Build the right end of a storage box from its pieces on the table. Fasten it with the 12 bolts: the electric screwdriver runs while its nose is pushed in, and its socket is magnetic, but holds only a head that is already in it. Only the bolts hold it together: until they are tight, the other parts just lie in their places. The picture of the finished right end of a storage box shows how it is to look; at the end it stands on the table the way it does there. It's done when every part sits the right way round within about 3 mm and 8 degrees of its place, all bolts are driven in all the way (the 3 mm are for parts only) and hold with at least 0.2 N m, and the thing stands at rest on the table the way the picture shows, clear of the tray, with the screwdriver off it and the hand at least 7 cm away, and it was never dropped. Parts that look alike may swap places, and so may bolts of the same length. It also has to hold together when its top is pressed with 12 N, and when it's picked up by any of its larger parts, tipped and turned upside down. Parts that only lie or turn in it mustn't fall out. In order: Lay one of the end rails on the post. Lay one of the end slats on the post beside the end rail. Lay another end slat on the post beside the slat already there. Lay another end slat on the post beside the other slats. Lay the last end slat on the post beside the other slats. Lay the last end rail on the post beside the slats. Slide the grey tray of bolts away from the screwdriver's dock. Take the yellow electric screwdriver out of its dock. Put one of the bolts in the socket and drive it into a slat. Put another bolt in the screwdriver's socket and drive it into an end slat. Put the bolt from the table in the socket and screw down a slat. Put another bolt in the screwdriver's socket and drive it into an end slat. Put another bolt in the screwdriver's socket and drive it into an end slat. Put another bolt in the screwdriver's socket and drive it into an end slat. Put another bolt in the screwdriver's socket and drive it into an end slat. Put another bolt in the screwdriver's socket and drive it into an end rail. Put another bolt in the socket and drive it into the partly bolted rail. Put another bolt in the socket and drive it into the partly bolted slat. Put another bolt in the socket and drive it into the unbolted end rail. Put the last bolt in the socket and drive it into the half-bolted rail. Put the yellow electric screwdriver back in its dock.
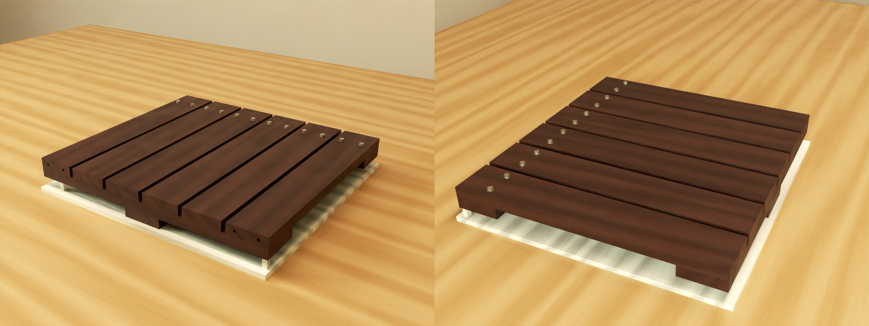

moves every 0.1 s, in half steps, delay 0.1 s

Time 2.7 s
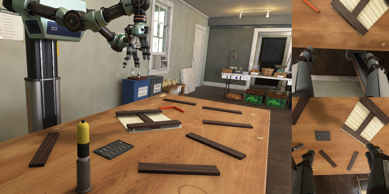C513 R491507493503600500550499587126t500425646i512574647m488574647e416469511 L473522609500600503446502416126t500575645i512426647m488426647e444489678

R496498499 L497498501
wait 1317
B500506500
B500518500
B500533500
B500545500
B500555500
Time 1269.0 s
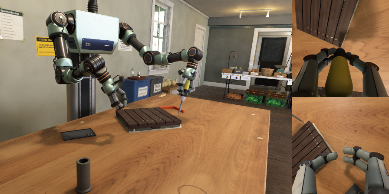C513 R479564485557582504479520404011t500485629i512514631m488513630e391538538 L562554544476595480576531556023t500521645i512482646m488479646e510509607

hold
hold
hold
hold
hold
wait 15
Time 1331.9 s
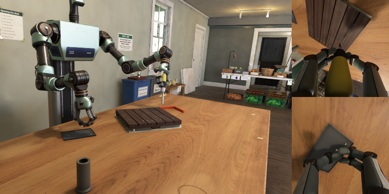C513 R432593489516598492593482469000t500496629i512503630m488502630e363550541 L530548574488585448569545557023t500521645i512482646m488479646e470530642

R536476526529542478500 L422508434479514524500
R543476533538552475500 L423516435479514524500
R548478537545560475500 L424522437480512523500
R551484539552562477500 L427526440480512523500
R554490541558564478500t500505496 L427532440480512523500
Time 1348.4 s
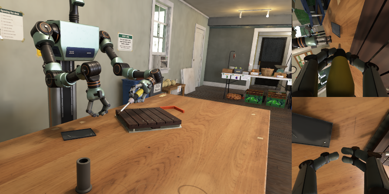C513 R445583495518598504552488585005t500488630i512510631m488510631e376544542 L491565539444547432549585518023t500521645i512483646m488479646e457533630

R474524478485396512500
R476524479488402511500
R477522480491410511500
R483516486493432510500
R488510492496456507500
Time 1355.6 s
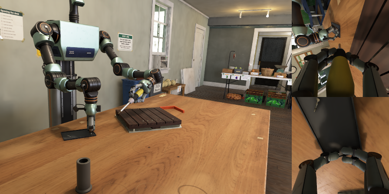C513 R437600493503600502475499597005t500488630i512510631m488510631e375547544 L491565539444547432549585518023t500521645i512483646m488479646e457533630

R497482493499574497500
R494484494499590497500
R496486495499594497500
R497486493501602496500
R497486493499604494500
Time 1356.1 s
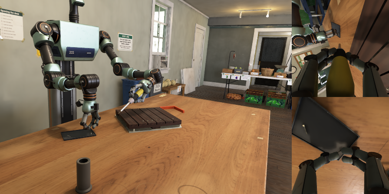C513 R436596491506600499543499590005t500488630i512510631m488510631e374546543 L491565539444547432549585518023t500521645i512483646m488479646e457533630

R496486495501600496500
R498486496502598494500
R499484494502600494500
R497486493502604494500
R496484492503600492500
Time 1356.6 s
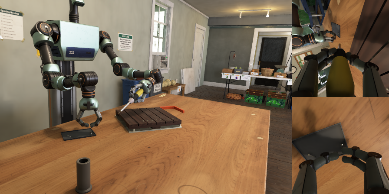C513 R435593490507600493599494510005t500488630i512510631m488510631e372547542 L491565539444547432549585518023t500521645i512483646m488479646e457533630

R494486494503598492500
R496488495504586493500
R498490496503572495500
R498492499502540497500 Lt500477490
R499494502501516498500
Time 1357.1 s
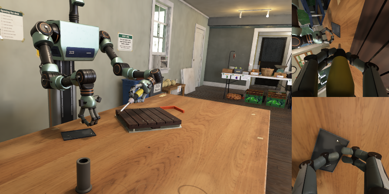C513 R435591489506599491583490445005t500488630i512510631m488510631e371547541 L491565539444547432549585518023t500521645i512483646m488479646e457533630

hold
R499498502
hold
hold
hold
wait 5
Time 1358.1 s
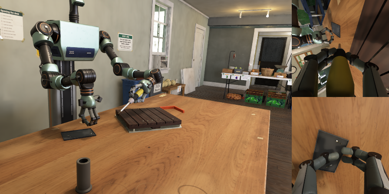C513 R435591489506599491582490443005t500488630i512510631m488510631e371547541 L491565539444547432549585518023t500521645i512483646m488479646e457533630

hold
hold
hold
hold
hold
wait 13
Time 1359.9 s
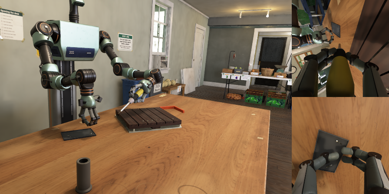C513 R435591489506599491582490443005t500488630i512510631m488510631e371547541 L491565539444547432549585518023t500521645i512483646m488479646e457533630

hold
hold
hold
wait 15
Lm500515496
hold
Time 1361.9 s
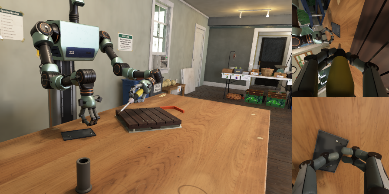C513 R435591489506599491582490443005t500488630i512510631m488510631e371547541 L491565539444547432549585518023t500521645i512483646m488479646e457533630

hold
hold
Lm500516495
hold
hold
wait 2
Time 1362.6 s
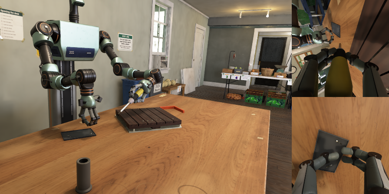C513 R435591489506599491582490443005t500488630i512510631m488510631e371547541 L491565539444547432549585518023t500521645i512482646m488479646e457533630

hold
hold
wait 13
Li500514495
hold
hold
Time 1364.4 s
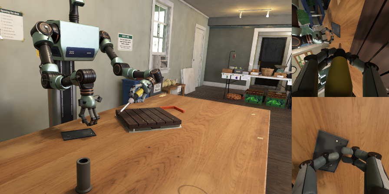C513 R435591489506599491582490443005t500488630i512510631m488510631e371547541 L491565539444547432549585518023t500521645i512482646m488479646e457533630

hold
hold
hold
Lm500516494
hold
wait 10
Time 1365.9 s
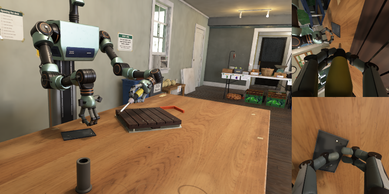C513 R435591489506599491582490443005t500488630i512510631m488510631e371547541 L491565539444547432549585518023t500521645i512482646m488479646e457533630

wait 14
Lt500478490
hold
hold
hold
hold
hold
hold
hold
hold
hold
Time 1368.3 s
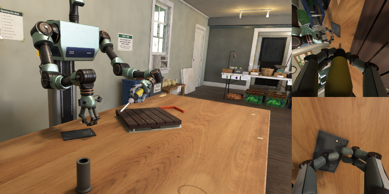C513 R435591489506599491582490443005t500488630i512510631m488510631e371547541 L491565539444547432549585518023t500521645i512482646m488479646e457533630

hold
hold
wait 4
R499512504
R503528507
R503538509
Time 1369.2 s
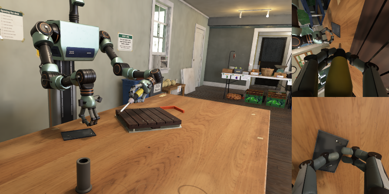C513 R435592489506599491582490443005t500488630i512510631m488510631e371547541 L491565539444547432549585518023t500521645i512482646m488479646e457533630

R503540509498498499500
R501534506
R499522502
R499514502
R499508502t500503500i500497500m500498500 Lm500517494
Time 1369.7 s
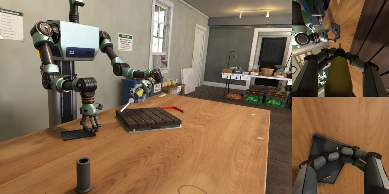C513 R436601490507599491582489444005t500488630i512510631m488510631e371548543 L491565539444547432549585518023t500521645i512482646m488479646e457533630

R497506501t500506500i500495500m500495500
Ri500495500
Rt500504500i500496500m500495500
Rt500501499i500497499m500498499
Rt500506496i500494497m500494497
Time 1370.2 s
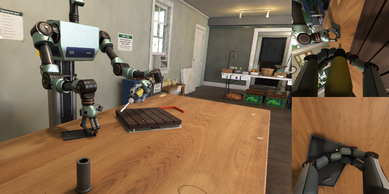C513 R436603490507599491582489444000t500494629i512505631m488506631e371548543 L491565539444547432549585518023t500521645i512482646m488479646e457533630

Ri500494496m500495496
Rt500504498i500497498m500497498
Rt500502499i500499500m500499500
hold
hold
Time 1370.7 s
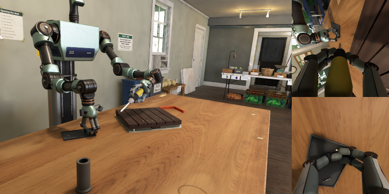C513 R436603490507599491582489444000t500495629i512504630m488504630e371548543 L491565539444547432549585518023t500521645i512482646m488479646e457533630

R499494502m500499499
R499488502
R499476502i500498499
R499464502
R499454502
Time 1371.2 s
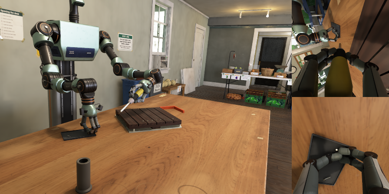C513 R436600490507599491582489444000t500495629i512504630m488504630e371548543 L491565539444547432549585518023t500521645i512482646m488479646e457533630

R499454502t500503498m500498499
R499468502i500497499
Rt500504498m500497499
R499496502i500496498m500497498
Rt500504497
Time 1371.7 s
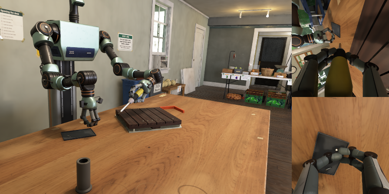C513 R436593490507599491582489444000t500495629i512504630m488504630e371547542 L491565539444547432549585518023t500521645i512482646m488479646e457533630

hold
Rt500505497m500497498
Ri500495498
Ri500495497m500496498
hold
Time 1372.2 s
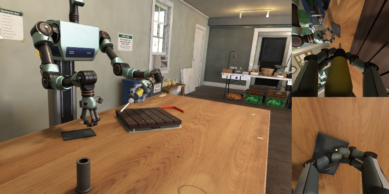C513 R436593490507599491582489444000t500495629i512504630m488503629e371547542 L491565539444547432549585518023t500521645i512482646m488479646e457533630

hold
hold
Rt500506496
hold
Rm500496498
Ri500494497
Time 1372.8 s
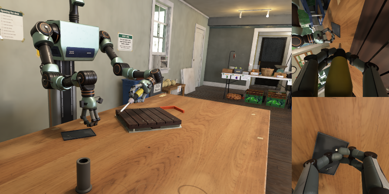C513 R436593490507599491582489444000t500496629i512503630m488503629e371547542 L491565539444547432549585518023t500521645i512482646m488479646e457533630

Rt500507496
hold
Rt500506496i500495497
Rt500504497i500496498m500497499
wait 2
Ri500497498m500497498
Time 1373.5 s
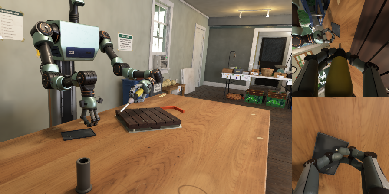C513 R436593490507599491582489444000t500496629i512504630m488503630e371547542 L491565539444547432549585518023t500521645i512482646m488479646e457533630

hold
hold
hold
hold
hold
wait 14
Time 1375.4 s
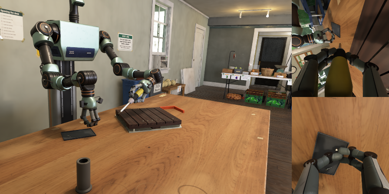C513 R436593490507599491582489444000t500496629i512504630m488503630e371547542 L491565539444547432549585518023t500521645i512482646m488479646e457533630

hold
hold
Li500513495
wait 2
Lm500517493
R499492502 L499492502
R499482502e507486497 L499480502e504484498
R499470502e506472499 L498466503e504470498
R499468502e506466499 L498466503e504464498
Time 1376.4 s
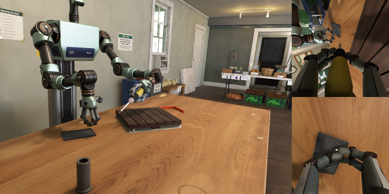C513 R436591490507599491582489444000t500496629i512504630m488503630e371546542 L491564539444547432549585518023t500521645i512482646m488479646e457533630

R496478502 L498478503
hold
R499498502
L499496502
hold
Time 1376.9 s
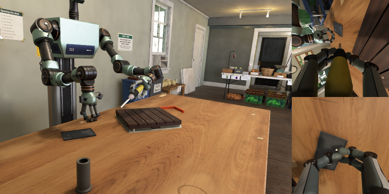C513 R436587489507599491582489444000t500496629i512504630m488503630e371542542 L491560539444547432549585518023t500520645i512482646m488479646e457529630

hold
hold
hold
hold
hold
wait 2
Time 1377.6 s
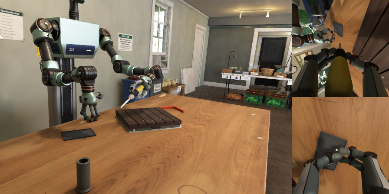C513 R436587490507599491582489444000t500496629i512504630m488503630e371542542 L491560539444547432549585518023t500520645i512482646m488479646e457529630

hold
hold
hold
hold
B501500493
B503501478
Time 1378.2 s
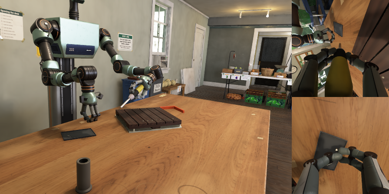C513 R436587490507599491582489444000t500496629i512504630m488503630e371542542 L491560539444547432549585518023t500520645i512482646m488479646e457529630

B505501460
B506501446
B507501436
B508502432
B508502435
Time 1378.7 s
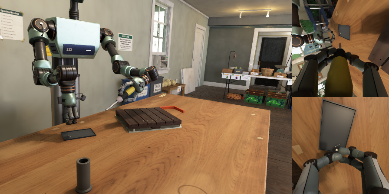C513 R412587478505599490571489431000t500496629i512504630m488503630e360542541 L475560516433547442552585509023t500520645i512482646m488479646e458529614

B507501443
B505501457
B503501474
hold
hold
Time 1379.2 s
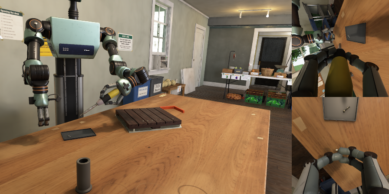C513 R389587471503599489559489420000t500496629i512504630m488503630e345542542 L457560499425547454553585501023t500520645i512482646m488479646e455529596

hold
hold
hold
hold
hold
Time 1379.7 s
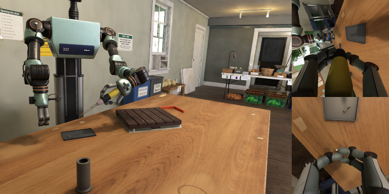C513 R389587471503599489559489420000t500496629i512504630m488503630e346542542 L457560499425547454553585501023t500520645i512482646m488479646e455529596

hold
hold
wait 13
L506494506501500498500
L518492512506498494500
L539488521513496487500
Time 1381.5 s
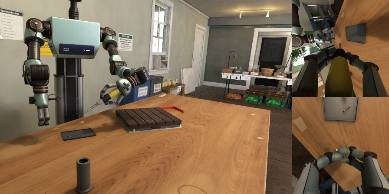C513 R389587471503599489559489420000t500496629i512504630m488503630e346542542 L458559500425548454553585502023t500520645i512482646m488479646e456529596

L559486530522494481500t500479491
L577482537528492476500
L589478543532490471500
L594476543533488469500
L592474542531488468500
